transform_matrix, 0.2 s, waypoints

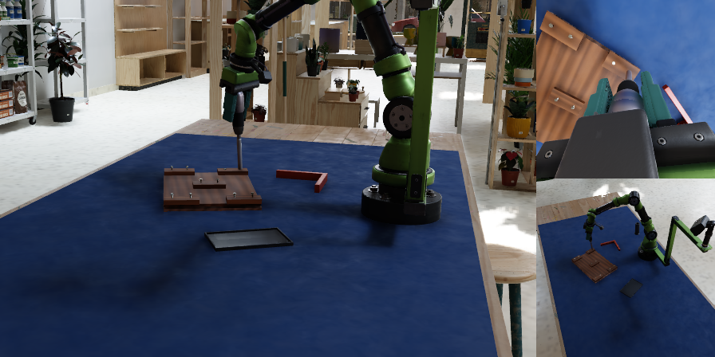R 427 -202 166, 20 -19 -96, -46 -89 8, 37. Camera -34 1545 434, 20 -95 -23, -98 -21 2
matrix: 0.869 -0.455 0.196 0.427 -0.422 -0.887 -0.190 -0.202 0.260 0.082 -0.962 0.166; gripper: 0.037

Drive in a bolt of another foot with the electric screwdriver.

matrix: 0.886 -0.446 0.131 0.436 -0.393 -0.870 -0.298 -0.186 0.247 0.212 -0.945 0.162; gripper: 0.000
